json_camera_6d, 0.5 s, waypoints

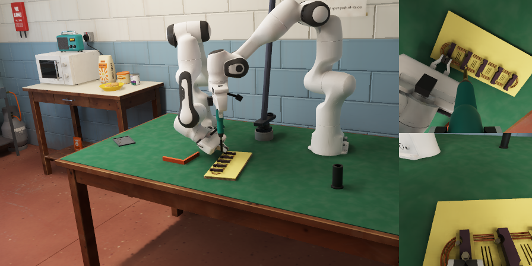R 125 78 1990, 85 48 -22, -39 30 -87, 2. L 93 -88 1875, 7 95 31, 11 30 -95, 34. Camera 729, -7 -95 -30
{"right": {"position": [0.125, 0.078, 1.990], "rotation": [0.352, -0.821, -0.449, -0.394, 0.305, -0.867], "gripper": 0.002}, "left": {"position": [0.093, -0.088, 1.875], "rotation": [0.991, -0.099, 0.087, 0.113, 0.297, -0.948], "gripper": 0.034}}

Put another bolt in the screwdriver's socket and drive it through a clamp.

{"right": {"position": [0.089, 0.051, 1.966], "rotation": [0.287, -0.873, -0.394, -0.274, 0.319, -0.907], "gripper": 0.000}, "left": {"position": [0.089, -0.095, 1.875], "rotation": [0.994, -0.092, 0.065, 0.090, 0.299, -0.950], "gripper": 0.001}}
